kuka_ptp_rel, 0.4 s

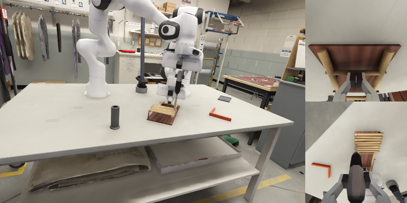R joints 5 21 35 106 -13 58 -97, 557 17 260, -2 0 -100, -61 -79 1, 27. L joints 46 21 -2 161 2 -15 4, 355 92 36, 19 -15 -97, 61 79 0, 2. Camera 1292 -425 406, -87 36 -33, 35 93 10

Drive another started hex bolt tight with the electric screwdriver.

R: PTP_REL {A1 -0.74, A2 0.29, A3 -0.38, A4 -1.02, A5 0.02, A6 0.71, A7 -1.31}
R: GRIP(0.0)
L: GRIP(6.0)
